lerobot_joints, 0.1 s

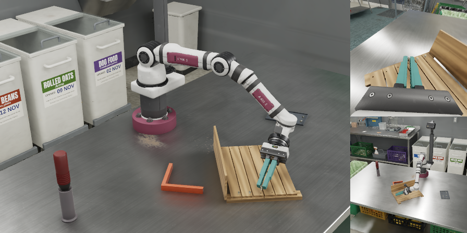R joints -9 81 50 -97 82 -78, 583 -128 45, 23 -87 -43, -97 -26 0, 6. Camera 1293 -1259 952, -61 65 -45, 74 67 -3
{"j1.pos": -9.1, "j2.pos": 80.6, "j3.pos": 49.7, "j4.pos": -97.1, "j5.pos": 82.2, "j6.pos": -77.6, "grip.pos": 8}

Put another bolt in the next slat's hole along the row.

{"j1.pos": -9.2, "j2.pos": 81.3, "j3.pos": 48.9, "j4.pos": -97.5, "j5.pos": 82.7, "j6.pos": -78.0, "grip.pos": 0}
